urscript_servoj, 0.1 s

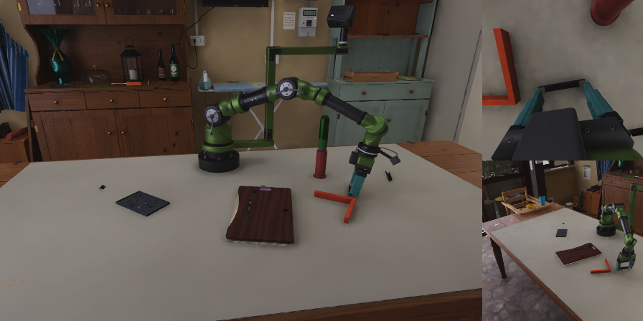R joints -56 63 -3 51 -27 92 145, 316 442 21, -8 -17 -98, -89 46 -1, 80. Camera 1257 -93 507, -92 14 -36, 15 99 0
servoj([-0.9802, 1.0910, -0.0460, 0.8927, -0.4628, 1.6057, 2.5244])
rq_move(39)

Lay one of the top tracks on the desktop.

servoj([-0.9800, 1.0979, -0.0455, 0.8958, -0.4575, 1.5916, 2.5303])
